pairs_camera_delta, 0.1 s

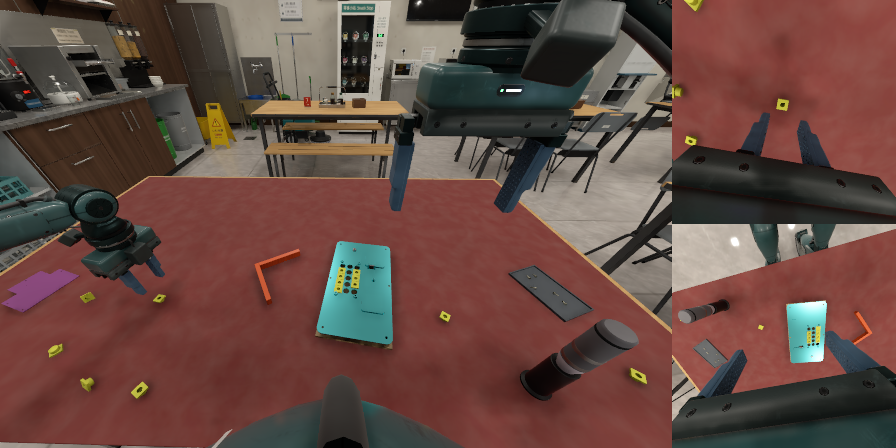R 128 -28 247, 0 79 62, -100 -2 2, 110. L -431 130 517, 0 79 61, 22 -60 77, 40. Base. Camera 496, 0 -79 -61

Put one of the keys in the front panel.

L: position x=-7 y=+12 z=+8 rotation rx=+0.1 ry=-1.8 rz=-1.5 | base forward=+0 left=+0 turn_left=+0.0
